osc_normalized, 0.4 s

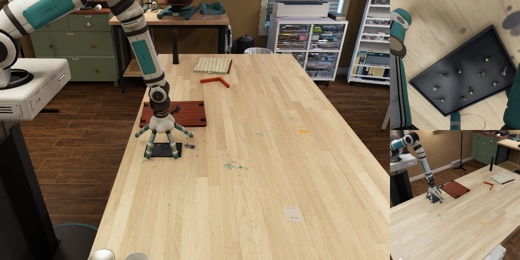R 487 214 781, 0 12 -99, 1 -99 -12, 158, tips 0 -90 147, 113 -37 129, 53 74 146, -53 74 146, -113 -37 129. Base. Camera 640 -877 1505, -2 86 -52, 100 2 0

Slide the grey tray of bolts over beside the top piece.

[0.009, 0.239, 0.001, 0.001, 0.004, -0.177, -0.89, 0.000, 0.000, 0.000, 0.000, 0.000, 0.000, -0.002, -0.006, 0.003, 0.000, 0.000, 0.000, 0.000, 0.000, 0.000, 0.000, 0.000, 0.000]
